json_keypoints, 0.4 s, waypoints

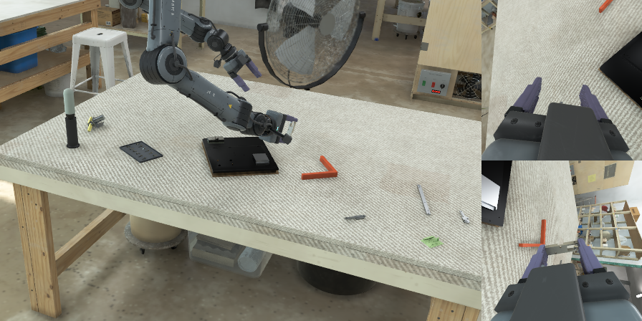R 416 -104 953, 67 65 -36, 25 26 93, 61. L 329 332 967, 67 -9 -74, -58 -68 -44, 77. Base. Camera 104 -1737 1663, 9 89 -45, 100 -7 6
{"right": {"points": [335.3, -181.5, 996.7, 405.5, -114.2, 915.5, 425.8, -93.0, 990.9]}, "left": {"points": [249.1, 342.5, 1056.3, 300.8, 299.0, 945.8, 357.3, 365.2, 988.8]}, "base": [0.0, 0.0, 0.000]}

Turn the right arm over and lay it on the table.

{"right": {"points": [349.3, -143.8, 1006.1, 419.9, -49.2, 964.6, 407.8, -36.6, 1033.5]}, "left": {"points": [285.6, 327.4, 1076.2, 323.7, 249.3, 981.5, 396.1, 290.4, 1021.9]}, "base": [0.2, 0.0, 0.000]}
